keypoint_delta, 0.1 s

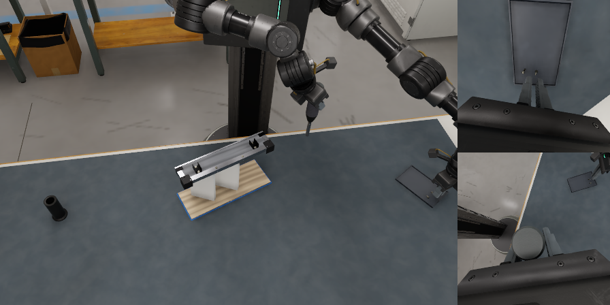R 258 778 806, 44 84 33, 59 1 -81, 37. L 703 1067 676, 0 100 0, 88 0 48, 9. Base. Camera 1099, 0 78 62, 100 -1 0

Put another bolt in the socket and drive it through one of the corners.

R508514501500504490491502509 L499500500504499502496499498 B500500500
